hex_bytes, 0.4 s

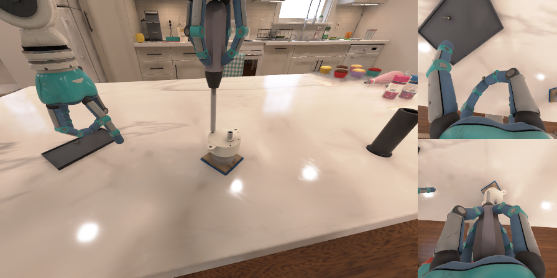R 7 33 288, -1 100 0, 86 1 -51, 25, tips 0 -17 122, 20 0 122, 0 21 122, -19 0 122. L -253 177 276, 1 100 0, 35 0 94, 0, tips 0 4 111, 76 0 122, 0 -6 111, -76 0 122. Base. Head -5 35. Camera 249, 0 58 82, 100 0 0

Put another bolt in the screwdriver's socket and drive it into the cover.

8077FD803800800800EC08008008008008008008008008008008008006EB7E179B808803E87FFF800800800800800800800800800800800800800800800800800
